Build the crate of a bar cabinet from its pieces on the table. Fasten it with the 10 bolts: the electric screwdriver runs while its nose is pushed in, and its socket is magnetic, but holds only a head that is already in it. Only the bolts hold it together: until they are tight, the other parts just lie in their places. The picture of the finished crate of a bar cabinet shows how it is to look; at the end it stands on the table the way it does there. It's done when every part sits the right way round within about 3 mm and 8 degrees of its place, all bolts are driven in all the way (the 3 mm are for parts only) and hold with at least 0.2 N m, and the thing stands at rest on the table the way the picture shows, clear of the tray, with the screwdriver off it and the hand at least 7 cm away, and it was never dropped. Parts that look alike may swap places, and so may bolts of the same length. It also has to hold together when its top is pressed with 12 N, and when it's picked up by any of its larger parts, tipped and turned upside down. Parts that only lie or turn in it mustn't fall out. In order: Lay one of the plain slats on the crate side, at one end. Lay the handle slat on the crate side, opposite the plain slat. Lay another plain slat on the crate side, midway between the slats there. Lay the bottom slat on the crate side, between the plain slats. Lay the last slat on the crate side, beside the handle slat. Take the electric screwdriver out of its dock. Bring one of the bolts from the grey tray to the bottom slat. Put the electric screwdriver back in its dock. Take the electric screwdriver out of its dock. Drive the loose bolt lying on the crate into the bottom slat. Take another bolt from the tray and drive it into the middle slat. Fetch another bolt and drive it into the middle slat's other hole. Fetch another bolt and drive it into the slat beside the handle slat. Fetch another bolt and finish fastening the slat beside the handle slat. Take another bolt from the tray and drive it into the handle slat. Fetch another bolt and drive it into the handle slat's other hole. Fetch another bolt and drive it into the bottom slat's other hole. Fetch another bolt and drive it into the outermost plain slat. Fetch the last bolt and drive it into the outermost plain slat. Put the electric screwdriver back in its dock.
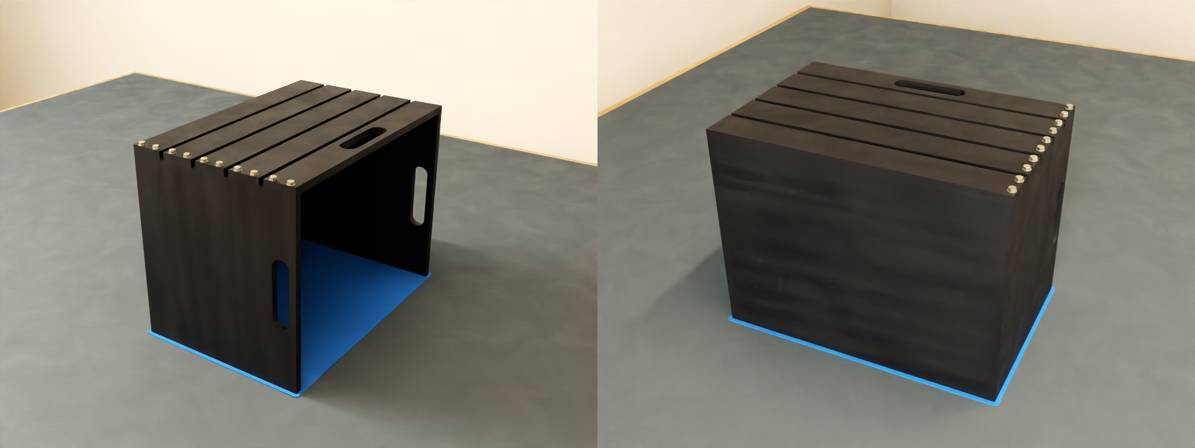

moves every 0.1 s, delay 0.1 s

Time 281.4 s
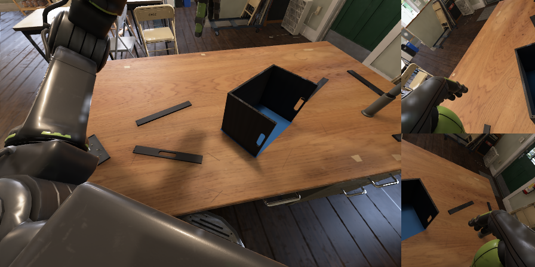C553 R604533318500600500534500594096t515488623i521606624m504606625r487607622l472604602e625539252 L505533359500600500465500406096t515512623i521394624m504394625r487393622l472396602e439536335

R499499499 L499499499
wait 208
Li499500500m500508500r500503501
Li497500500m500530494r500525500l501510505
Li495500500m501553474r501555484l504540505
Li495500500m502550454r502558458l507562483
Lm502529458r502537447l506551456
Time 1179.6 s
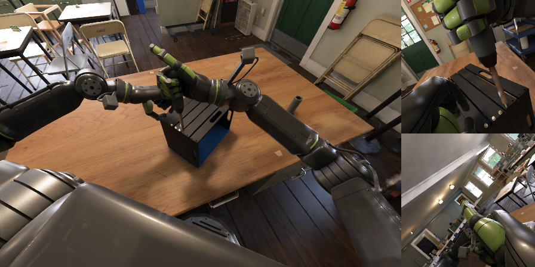C553 R474550319419491441443484581000t564595580i522534562m506532558r489529554l472542570e583586285 L474595341537593494422528444002t517465607i519440608m506457574r490460566l478461560e378568285

hold
R502498498
R502498498
hold
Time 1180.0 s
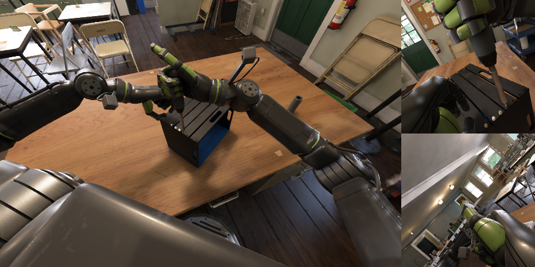C553 R474550319419491442443484581000t564595580i522534562m506532558r489529554l472542570e584586285 L474595341537593494422528444002t517465607i519440608m506457574r490460566l478461560e378568285

hold
R501499498
R502499498
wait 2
R499499499
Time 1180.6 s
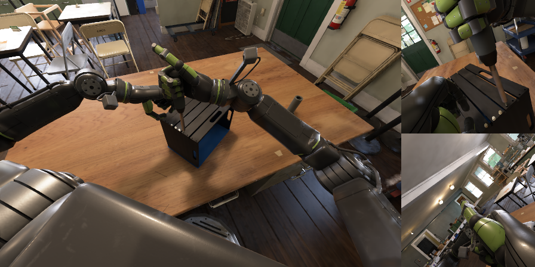C553 R475550319419491442443484581000t564595580i522534562m506532558r489529554l472542570e584586285 L474595341537593494422528444002t517465607i519440608m506457574r490460566l478461560e378568285

hold
R499500498
hold
hold
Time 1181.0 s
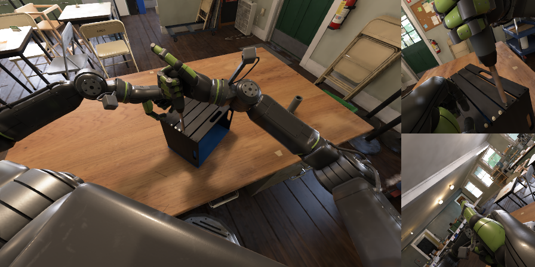C553 R474550319419491442443484581000t564595580i522534563m506532558r489529554l472542570e584586285 L474595341537593494422528444002t517465607i519440608m506457574r490460566l478461560e378568285

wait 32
R501499499
hold
hold
hold
hold
R500499498
hold
R499499498
hold
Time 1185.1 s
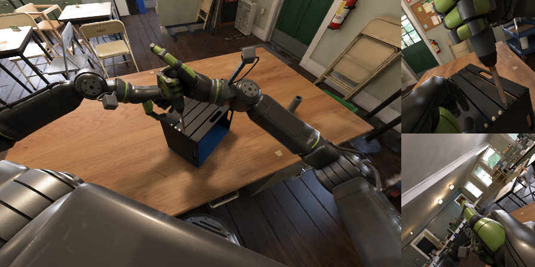C553 R474550319419491442443484581000t564595580i522534563m506532558r489529554l472542570e584585285 L474595341537593494422528444002t517465607i519440608m506457574r490460566l478461560e378568285

hold
R500499498
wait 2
R502499499
hold
R501500499
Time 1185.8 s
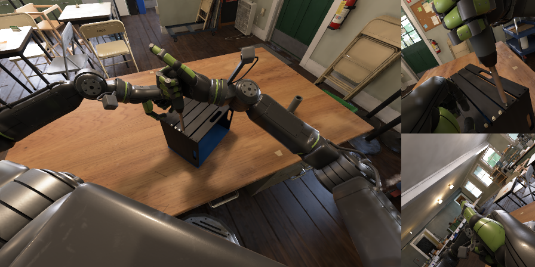C553 R474550319419492442443484581000t564595580i522534563m506532558r489529554l472542570e584585285 L474595341537593494422528444002t517465607i519440608m506457574r490460566l478461560e378568285

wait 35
R501499499
R501498498
R501497498
R500496498
hold
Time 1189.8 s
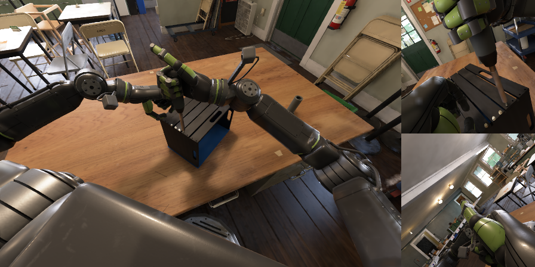C553 R474550319419491442443484581000t564595580i522534563m506532558r489529554l472542570e584585285 L474595341537593494422528444002t517465607i519440608m506457574r490460566l478461560e378568285

hold
R501500498
R501501498
R501501498
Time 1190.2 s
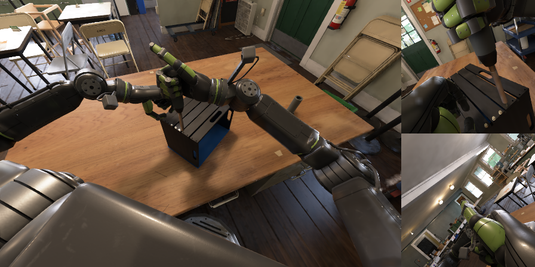C553 R474550319419491442443484581000t564595580i522534563m506532558r489529554l472542570e583586285 L474595341537593494422528444002t517465607i519440608m506457574r490460566l478461560e378568285

hold
R500501498
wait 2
R501500499
hold
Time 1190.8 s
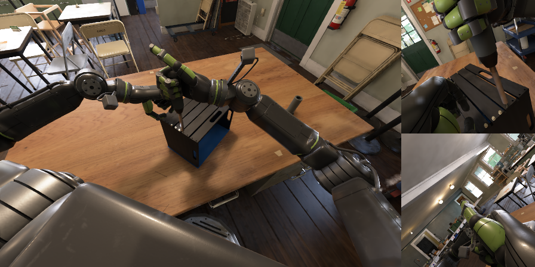C553 R473550319419491442443484581000t564595580i522534563m506532558r489529554l472542570e583586285 L474595341537593494422528444002t517465607i519440608m506457574r490460566l478461560e378568285

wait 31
R501499499
hold
hold
R501499499
R502499499
hold
R502499499
hold
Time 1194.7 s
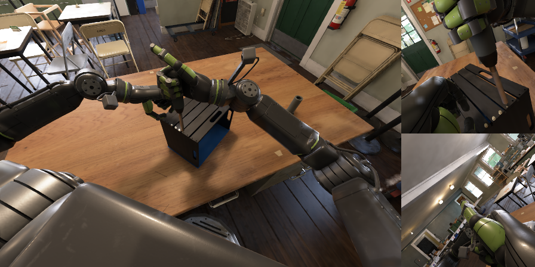C553 R474550319419491442443484581000t564595580i522534562m506532558r489529554l472542570e584586285 L474595341537593494422528444002t517465607i519440608m506457574r490460566l478461560e378568285

R502500500
R502499500
hold
R501499499
R499499498
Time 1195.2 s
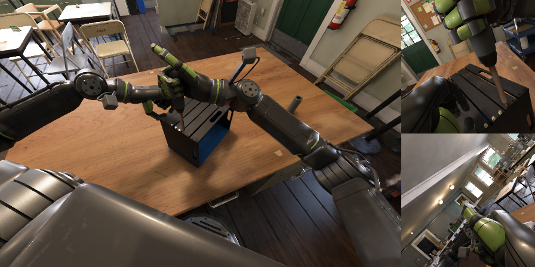C553 R474550319419491442443484581000t564595580i522534562m506532558r489529554l472542570e584586285 L474595341537593494422528444002t517465607i519440608m506457574r490460566l478461560e378568285

hold
R500499497
hold
hold
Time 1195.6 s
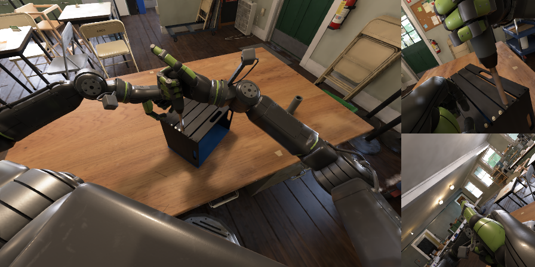C553 R474551319419491442443484581000t564595580i522534562m506532558r489529554l472542570e583586285 L474595341537593494422528444002t517465607i519440608m506457574r490460566l478461560e378568285

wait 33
R501501499
hold
R502501498
R502501498
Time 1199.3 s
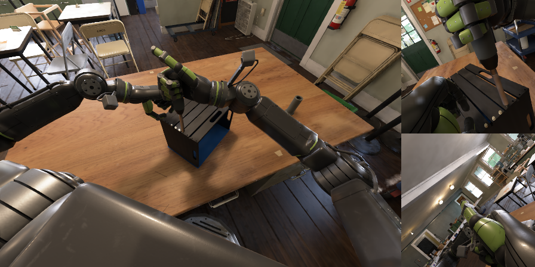C553 R474551319419491442443484581000t564595580i522534562m506532558r489529554l472542570e583587284 L474595341537593494422528444002t517465607i519440608m506457574r490460566l478461560e378568285

R501502498
hold
hold
hold
R501499499
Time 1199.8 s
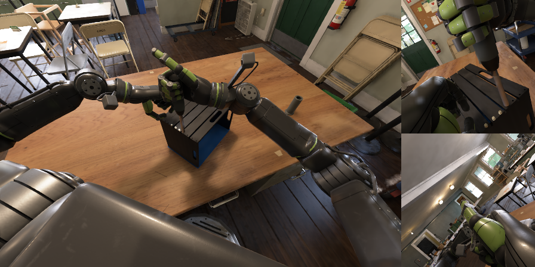C553 R474552319419491442443484581000t564595580i522534562m506532558r489529554l472542570e583588284 L474595341537593494422528444002t517465607i519440608m506457574r490460566l478461560e378568285

hold
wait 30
R502501499
R502503499500500501500e500502498
R502505499
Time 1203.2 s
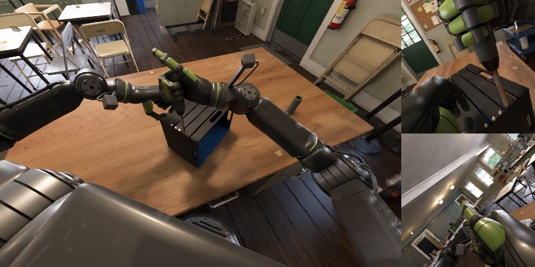C553 R474553319419491442443484581000t564595580i522534562m506532558r489529554l472542570e583588284 L474595341537593494422528444002t517465607i519440608m506457574r490460566l478461560e378568285

R502505499
R501504499499500500500
R501503499
hold
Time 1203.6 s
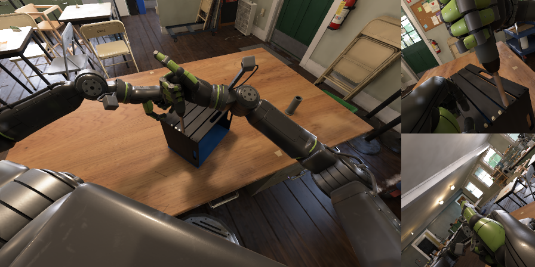C553 R475554319419490442443483581000t564595580i522534562m506532558r489529554l472542570e584588284 L474595341537593494422528444002t517465607i519440608m506457574r490460566l478461560e378568285

hold
hold
hold
hold
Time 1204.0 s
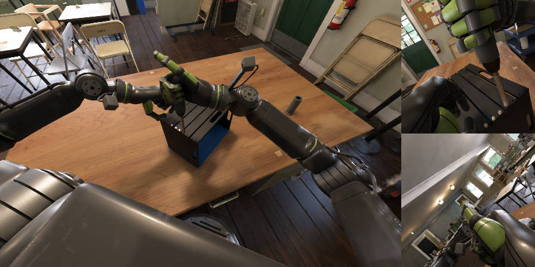C553 R475554319419491442443483581000t564595580i522534562m506532558r489529554l472542570e584588284 L474595341537593494422528444002t517465607i519440608m506457574r490460566l478461560e378568285

hold
hold
R501501500
R500500500
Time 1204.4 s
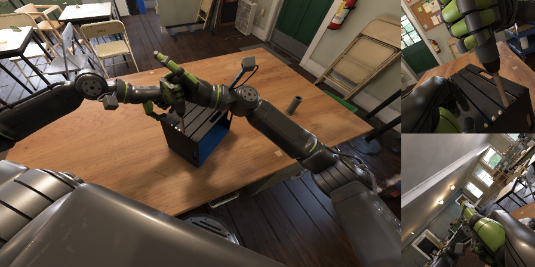C553 R475554319419491442443483581000t564595580i522534562m506532558r489529554l472542570e584589284 L474595341537593494422528444002t517465607i519440608m506457574r490460566l478461560e378568285

R500498500500500500500
hold
hold
hold
